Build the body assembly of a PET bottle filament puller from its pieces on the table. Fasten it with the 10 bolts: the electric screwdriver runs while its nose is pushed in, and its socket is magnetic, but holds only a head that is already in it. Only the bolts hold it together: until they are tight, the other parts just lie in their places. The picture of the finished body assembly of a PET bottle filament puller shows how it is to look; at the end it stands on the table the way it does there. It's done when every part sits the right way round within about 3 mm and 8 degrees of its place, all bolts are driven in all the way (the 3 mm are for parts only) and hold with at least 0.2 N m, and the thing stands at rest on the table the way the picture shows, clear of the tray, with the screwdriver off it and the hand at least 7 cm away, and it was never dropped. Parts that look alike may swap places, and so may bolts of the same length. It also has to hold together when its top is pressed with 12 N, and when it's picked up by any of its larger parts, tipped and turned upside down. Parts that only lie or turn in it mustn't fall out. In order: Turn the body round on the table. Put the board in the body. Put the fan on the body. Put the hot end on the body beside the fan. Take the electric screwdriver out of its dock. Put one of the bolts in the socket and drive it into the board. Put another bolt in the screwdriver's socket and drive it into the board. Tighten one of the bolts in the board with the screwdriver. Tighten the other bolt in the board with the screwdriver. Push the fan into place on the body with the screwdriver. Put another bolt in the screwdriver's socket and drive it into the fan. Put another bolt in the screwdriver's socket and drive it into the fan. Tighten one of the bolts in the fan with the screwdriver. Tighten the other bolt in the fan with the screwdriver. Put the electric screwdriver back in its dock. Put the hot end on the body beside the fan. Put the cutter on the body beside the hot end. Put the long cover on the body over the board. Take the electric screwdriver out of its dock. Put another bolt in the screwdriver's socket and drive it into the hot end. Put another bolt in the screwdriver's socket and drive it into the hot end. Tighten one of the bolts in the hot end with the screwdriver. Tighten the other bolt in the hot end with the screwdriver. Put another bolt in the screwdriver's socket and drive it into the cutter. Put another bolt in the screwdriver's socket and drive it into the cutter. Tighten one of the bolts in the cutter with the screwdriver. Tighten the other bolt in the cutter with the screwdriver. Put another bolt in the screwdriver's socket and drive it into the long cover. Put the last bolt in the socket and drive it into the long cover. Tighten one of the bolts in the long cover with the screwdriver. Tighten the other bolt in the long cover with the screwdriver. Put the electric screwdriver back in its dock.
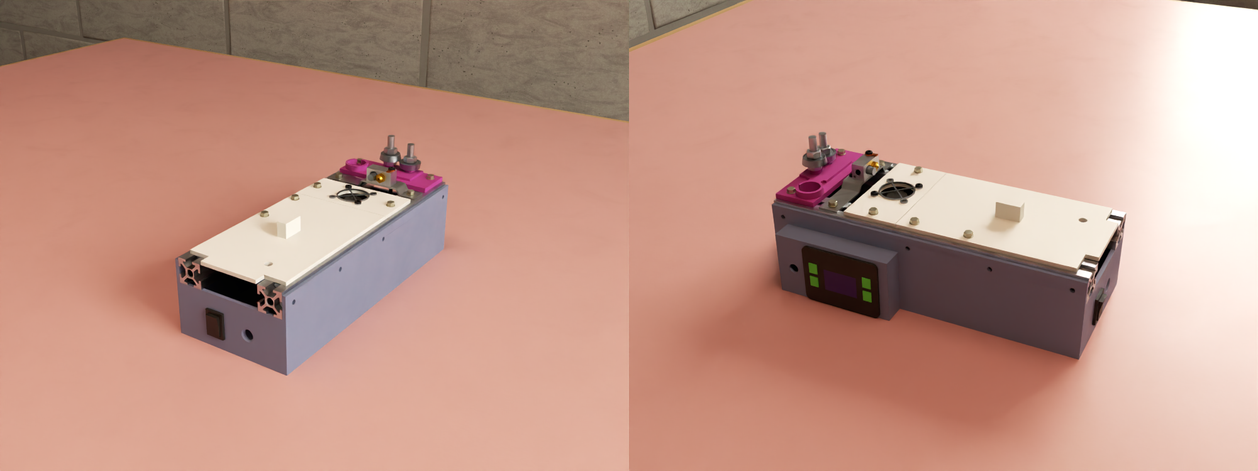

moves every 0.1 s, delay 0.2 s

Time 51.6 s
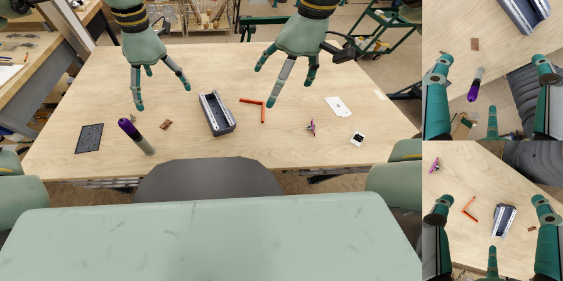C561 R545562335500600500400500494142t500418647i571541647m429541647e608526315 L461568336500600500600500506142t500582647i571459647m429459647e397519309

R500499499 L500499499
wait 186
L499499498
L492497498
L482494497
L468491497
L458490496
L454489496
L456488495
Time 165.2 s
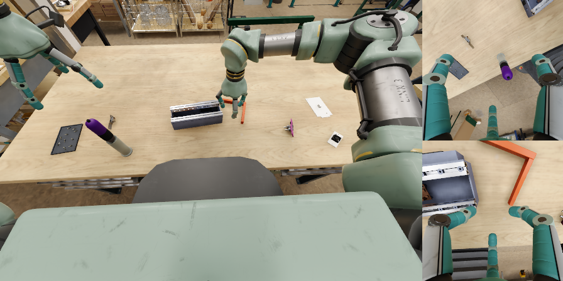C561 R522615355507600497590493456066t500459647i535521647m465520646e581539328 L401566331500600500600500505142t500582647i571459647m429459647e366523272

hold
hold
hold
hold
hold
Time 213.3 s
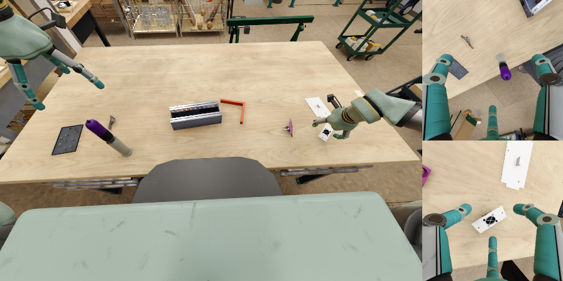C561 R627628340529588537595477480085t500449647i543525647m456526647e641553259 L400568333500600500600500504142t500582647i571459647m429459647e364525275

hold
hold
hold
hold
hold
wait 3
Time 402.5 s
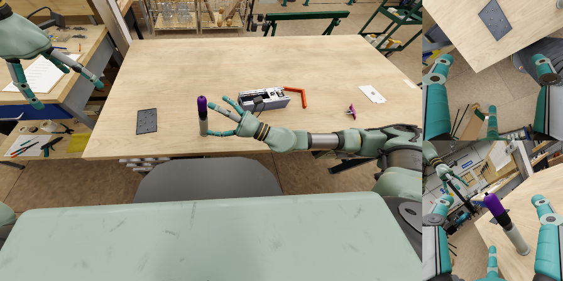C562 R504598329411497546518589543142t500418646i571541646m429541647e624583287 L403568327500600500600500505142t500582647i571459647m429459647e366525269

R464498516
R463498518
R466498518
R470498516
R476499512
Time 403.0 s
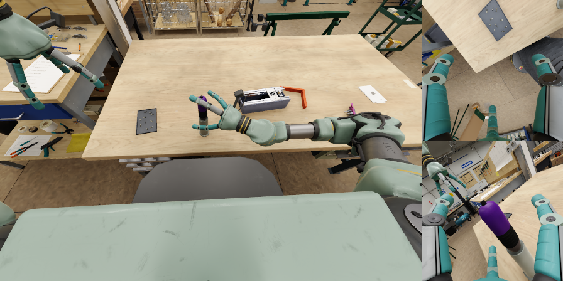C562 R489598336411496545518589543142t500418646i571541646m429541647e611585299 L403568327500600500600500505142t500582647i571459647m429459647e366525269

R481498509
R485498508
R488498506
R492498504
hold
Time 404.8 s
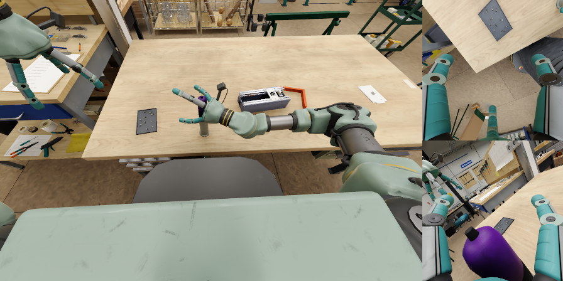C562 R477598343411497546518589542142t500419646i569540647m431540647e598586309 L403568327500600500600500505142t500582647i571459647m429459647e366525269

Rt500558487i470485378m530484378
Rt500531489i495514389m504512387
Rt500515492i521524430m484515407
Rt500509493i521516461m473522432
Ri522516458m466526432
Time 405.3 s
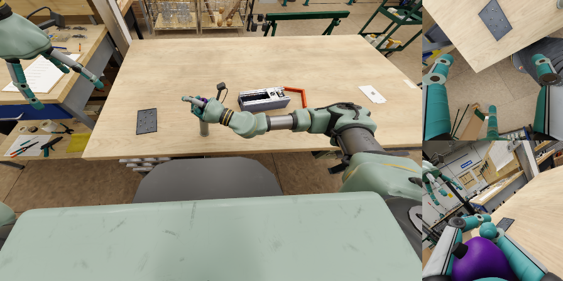C562 R477597343411497546518589542022t500491641i481488560m519483586e598586309 L403568327500600500600500505142t500582647i571459647m429459647e366525269

Rt500503496i525517456m465525433
Rt500505497i528518456m465526433
Rt500506497i529518457m464525435
Rt500506498m463525435
Rt500504499i530518458m464524433
Rt500504500i531518461m463523434
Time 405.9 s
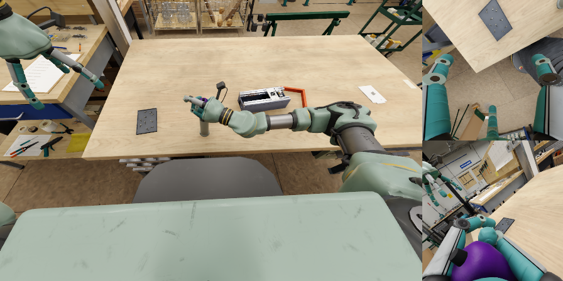C562 R477597343411497546518589541014t500498635i484490559m519484585e598585309 L403568327500600500600500505142t500582647i571459647m429459647e367525269

Ri532518462m462524435
Ri533518461m462523435
Rt500505499i531517463m461522435
Ri532517462
Rt500506498i533517462m461521435
Ri532516463
Ri530515461m460520435
R504499497t500505497i532516460
R504493496t500505498i533517462
R505486496i532516463m460519435
R504478496
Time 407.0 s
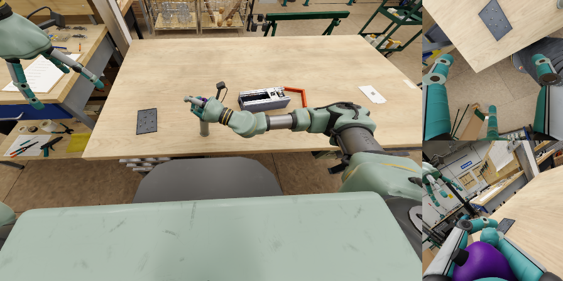C562 R477597343411496546518589542013t500502636i485491558m519486585e598586309 L403568327500600500600500505142t500582647i571459647m429459647e367525269

R504470496i534517463e502470512
R503462497t500503498i532516463m460517436
R501455499i530515461
R501449500i532515461
R501449500i533517462
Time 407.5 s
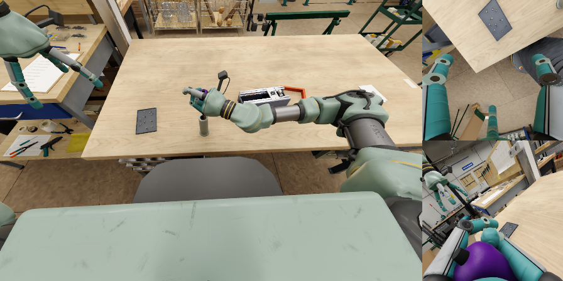C562 R477582342411495546517589542013t500503636i485491558m519487585e599574313 L403567327500600500600500505142t500582647i571459647m429459647e367525269

R501454499i532516463
R501463499m459516436
R502472498t500502499i534517463
R502481498i532516463
R501490498500500499500i530515461
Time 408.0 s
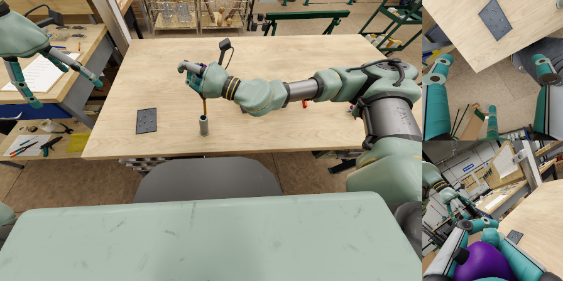C562 R477565342411496546518589543013t500503636i485491558m519487585e599559316 L403567327500600500600500505142t500582647i571459647m429459647e367525269

Ri531516461m459515436
Ri533517462
R501498499500500499500i531516463
Ri532517463
Ri533518463
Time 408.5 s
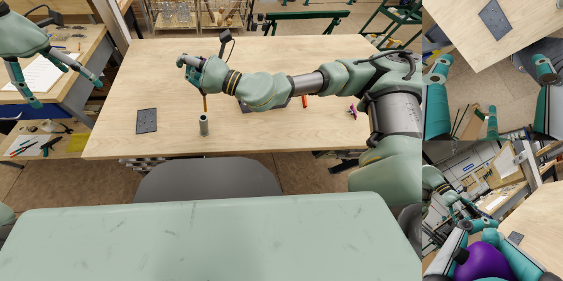C562 R477562342411496546518589543013t500503636i485491558m519487585e599555316 L403567327500600500600500505142t500582647i571459647m429459647e367525269

Ri531517463
Ri530516461
Ri531517460
Ri533518462
Ri531517463
Ri531518463 B501498500
Ri533519463 B505491500
Ri531518463 B511479500
Ri529517461 B518467500
Ri530517460 B524457500
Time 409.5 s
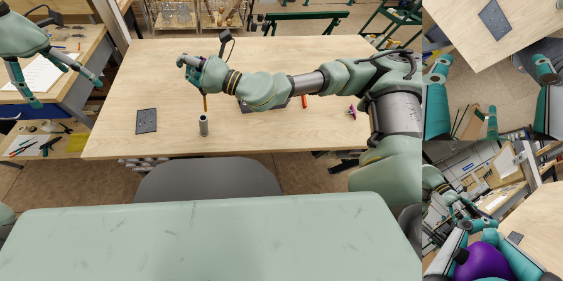C562 R479562343411497546519588543013t500503636i485491558m519487585e604554318 L404567328501600500600499505142t500582647i571459647m429459647e371525271

Ri532519462 B527450499
Ri530518463 B528447499
Ri531518463 B527450500
Ri532519463 B524456500
Rt500501499i530518463 B519465500
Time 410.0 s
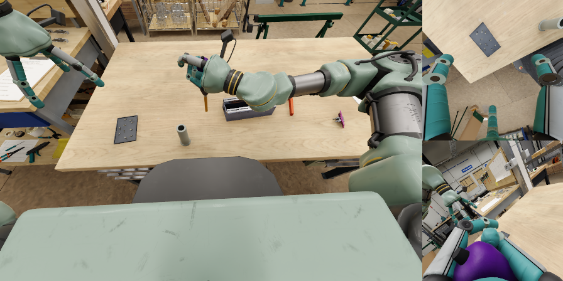C560 R485558346412496547518589542013t500503636i485491558m519487585e606551318 L410563332500600499600500504142t500582647i571459647m429459647e373521274

Ri529517461 B513476500
Ri530518460 B506489500
Rt500502499i532519462
Ri530518463
Rt500503499i531519463
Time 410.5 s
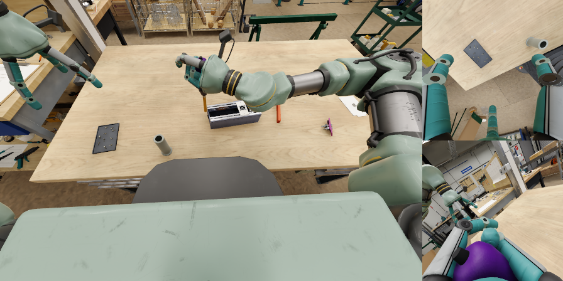C561 R477560347411496546518589542013t500502636i485491558m519487585e597552320 L402565333499600500600501504142t500582647i571459647m429459647e364523274

Ri532520463
Ri530518463
Ri529518461
Rt500503498i530518460
Ri532520462
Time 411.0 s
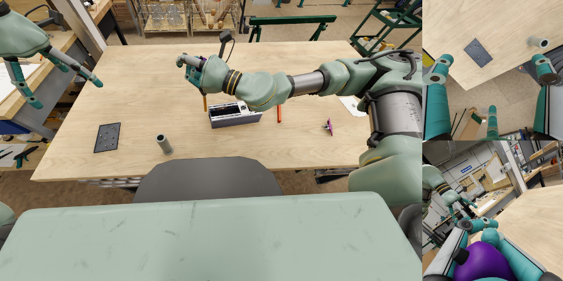C561 R479560345411496545518589543013t500503636i485491558m519487585e602553320 L405565330500600500600500505142t500582647i571459647m429459647e369523272

Ri530519463
hold
Ri532520463
Rt500503499i530519463
Ri528518461
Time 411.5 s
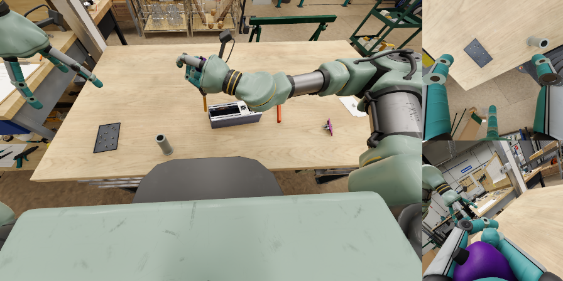C561 R479560345411496545518589543013t500503635i485491558m519487585e601553320 L404565330500600500600500505142t500582647i571459647m429459647e369523271

Ri530519461
Ri532520462
Ri530519463
hold
Ri532520463
Ri530519463
Ri528518461
Ri529519461
Ri531520462
Ri530519463
hold
Ri532520463
Ri530519463
Ri528518461
Ri529519461
Ri531520462
Ri530519463
Rt500502499i530520463
Ri532521463
Ri530519463
Ri528519461
Ri529519461
Ri531520462
Ri529519463
Ri530520463
Ri531521463
Ri530520463
Ri528519461
Ri529520461
Ri531521462
Ri529520463
Ri530520463
Ri531521463
Ri529520463
Ri528519461
Ri529520461
Ri531521462
Ri529520463
Ri530520463
Ri531521463
Ri529520463
Ri528519461
Ri529520461
Ri531521462
Ri529520463
Ri530520463
Ri531521463
Ri529520463
Ri528519461
Ri529520461
Ri531521462
Ri529520463
Ri530520463
Ri531521463
Ri529520463
Ri528519461
Ri529520461
Ri531521462
Ri529520463
Ri530520463
Ri531521463
Ri529520463
Ri528519461
Ri529520461
Ri531521462
Ri529520463
Ri530520463
Ri531521463
Ri529520463
Ri528519461
Ri529520461
Ri531521462
Ri529520463
Ri530520463
Ri531521463
Ri529520463
Ri528519461
Ri529520461
Ri531521462
Ri529520463
Ri530520463
Ri531521463
Ri529520463
Ri528519461
Ri529520461
Ri531521462
Ri529520463
Ri530520463
Ri531521463
Ri529520463
Ri528519461
Ri529520461
Ri531521462
Ri529520463
Ri530520463
Ri531521463
Ri529520463
Ri528519461
Ri529520461
Ri531521462
Ri529520463
hold
Rt500501499i531521463
Ri529520463
Ri528520461
Rt500502499i529520461
Rt500503499i531521462
Ri529520463
hold
Ri531521463
Ri529520463
Rt500503498i528520461
Ri529520461
Ri531521462
Ri529520463
hold
Ri531521463
Ri529520463
Ri528520461
Ri529520461
Ri531521462
Ri529520463
Rt500503499
Ri531521463
Ri529520463
Ri528520461
Rt500503498i529520461
Ri531521462
Ri529520463
Ri530521463
R501493498i531521463
R501485498i529520463
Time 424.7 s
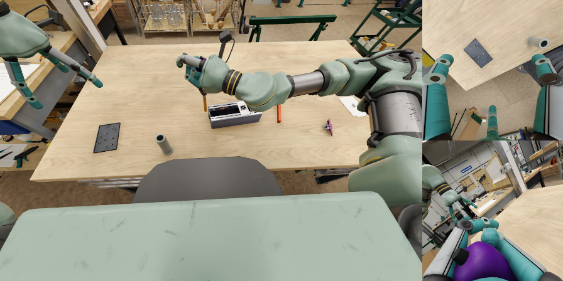C561 R479560345411496545518589543014t500503635i485491558m519487585e601553320 L404565330500600500600500505142t500582647i571459647m429459647e369523271

R500479499i527520461
R500478499i529520461
R501484499i531521462
R501490499i529520463
Ri530521463
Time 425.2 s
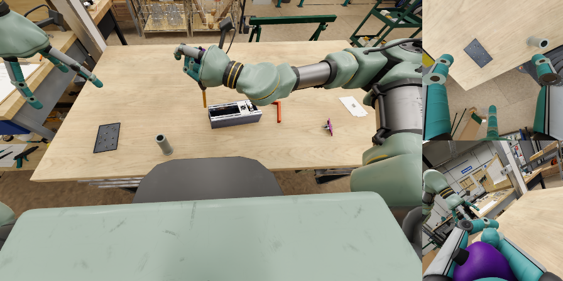C561 R479554345411496545518589543014t500503635i485491558m519487585e601548320 L404565330500600500600500505142t500582647i571459647m429459647e369523271

Ri531521463
Ri529520463
Ri527520461
Ri529520461
Ri531521462
Ri529520463
Ri530521463
Ri531521463
Ri529520463
Ri527520461 B496507500
Ri529520461 B490519500
Ri531521462 B483532500
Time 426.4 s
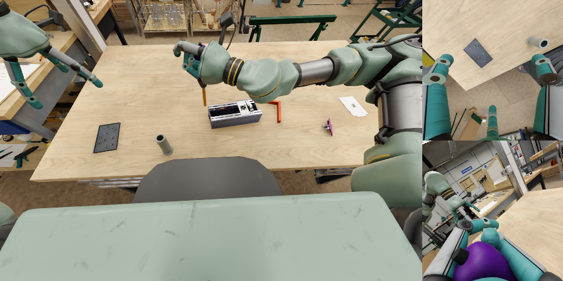C561 R479553345411496545518589543014t500503635i485491558m519487585e600546320 L404565330500600500600500505142t500582647i571459647m429459647e368523270

Ri529520463 B477542500
Ri530521463 B473549501
Ri531521463 B472553501
Ri529520463 B472552500
Ri527520461 B475546500
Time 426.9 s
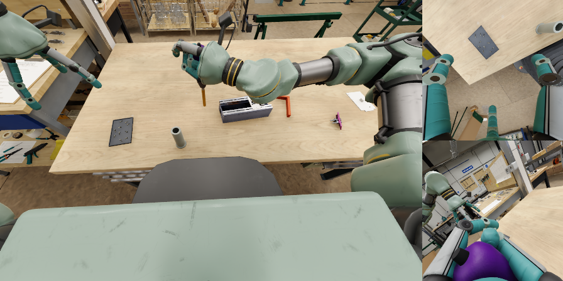C561 R473549336411496545518588543014t500503635i485491558m519487585e592542310 L398561320500600500600500506142t500582647i571459647m429459647e360520260

Ri529520461 B480537500
Ri531521462 B486527500
Ri529520463 B493514500
Ri530521463
Ri531521463
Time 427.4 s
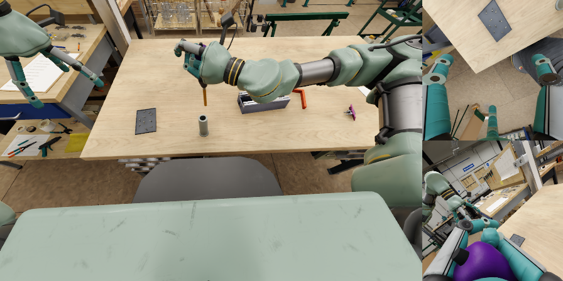C561 R477554342411497546519588543014t500503635i485491558m519487585e600548316 L402567327500600500600500505142t500582647i571459647m429459647e367525270

Ri529520463
Ri527520461
Ri529520461
Ri531521462
Rt500502499i529520463
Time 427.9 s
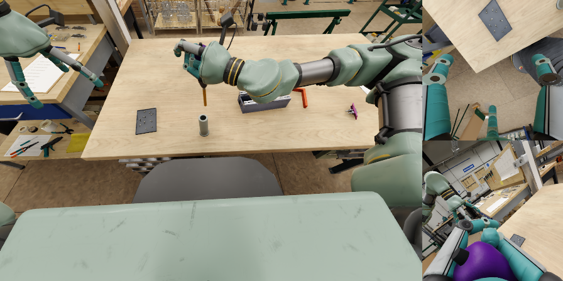C561 R477550343411496546518589542014t500503635i485491558m519487585e599543316 L403562328500600500600500504142t500582647i571459647m429459647e366520269

Ri530521463
Ri531522463
Ri529520463
R501498498i527520461
Ri529520461
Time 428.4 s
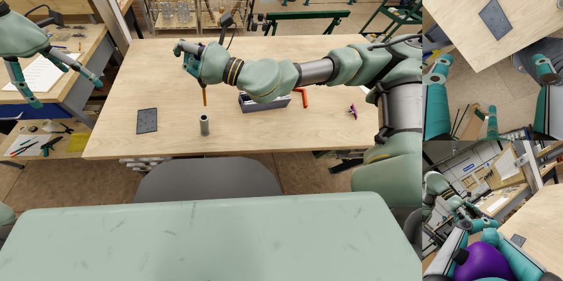C562 R477554342411496546518589543013t500503635i485491558m519487585e599547316 L403567327500600500600500505142t500582647i571459647m429459647e367525269

Ri531521462
Ri529520463
Ri530521463
Ri531522463
Ri529520463
Ri527520461
R501498499i529520461
Ri531521462
Ri529520463
Ri530521463
Ri531522463
Ri529520463
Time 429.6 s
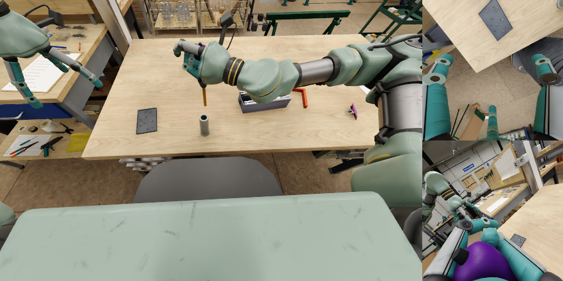C562 R477554342411496546518589543013t500503635i485491558m519487585e599547316 L403567327500600500600500505142t500582647i571459647m429459647e367525269

Ri527520461
Ri529520461
Ri531521462
Ri529520463
Ri530521463
Ri531522463
Ri529520463
Ri527520461
Ri529520461
Ri531521462
Ri529520463
Ri530521463
Ri531522463
Ri529520463
Ri527520461
Ri529520461
Ri531521462
Ri529520463
Ri530521463
Ri531522463
Ri529520463
Ri527520461
R500500499499500499500i529520461
R499505502496500500500i531521462
R497512504493500500500i529520463
R496519505491500500500i530521463
R496524504492500500500i531522463
R498529502i529520463
R500531500i527520461
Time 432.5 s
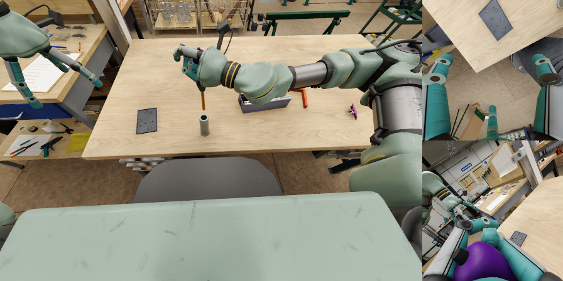C562 R476560344411500546518592535013t500503635i485491558m519487585e598550317 L403567327500600500600500505142t500582647i571459647m429459647e367525269

R501532499i529520461
R502532498i531521462
R502532498i529520463
R502531498i529521463
R502531499i531522463
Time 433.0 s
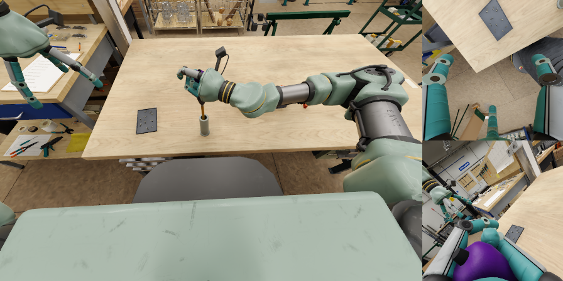C562 R475575344411500546517593533013t500503635i485491558m519487585e597563316 L403567327500600500600500505142t500582647i571459647m429459647e367525269

R502529499i529520463
R502526499i527520461
R502521499i529520461
R501516499i531521462
R501512499i529520463
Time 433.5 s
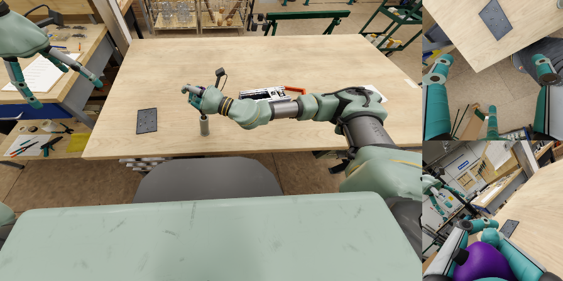C562 R476589344411500546518593533014t500503635i485491558m519487585e597576313 L403567327500600500600500505142t500582647i571459647m429459647e367525269

Ri529521463
R501502499i531522463
Ri529520463
Ri527520461
Ri529521461
Ri531522462
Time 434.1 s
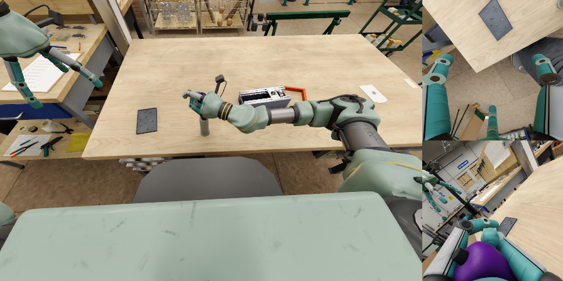C562 R476593344411501546518593533014t500503635i485491558m519487585e597581311 L403567327500600500600500505142t500582647i571459647m429459647e367525269

Ri529520463
Ri529521463
Ri531522463
Ri529520463
Ri527520461
Ri529521461
R501499499i531522462
R501500499499500500500i529520463
R501501498i529521463
R501501498i531522463
R501502498i529520464
R502502499i527520461
R501502499i529520461
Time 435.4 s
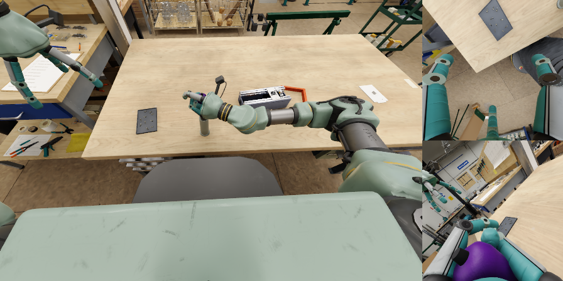C562 R476594344411500546517593532013t500503635i485491558m519487585e597582311 L403567327500600500600500505142t500582647i571459647m429459647e367525269

R501498499i531521462
Ri529520463
Ri529521463
Ri531522463
Ri529520464
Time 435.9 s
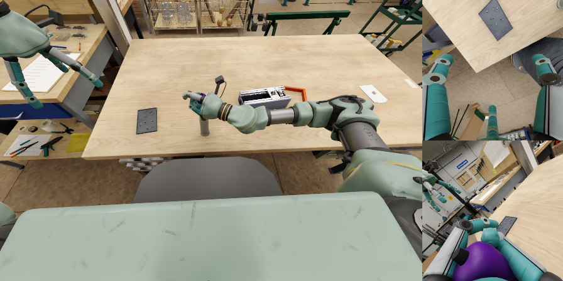C562 R476594344411501546518593532013t500503635i485491558m519487585e597582311 L403567327500600500600500505142t500582647i571459647m429459647e367525269

Ri527520461
Ri529520461
Ri531521462
Ri529520463
Rt500503499i529521463
Ri531522463
R501499499500500500500t500498501i511508466m484513438
Rt500492504i504504473m496506448
Rt500470514i487492505m509497479
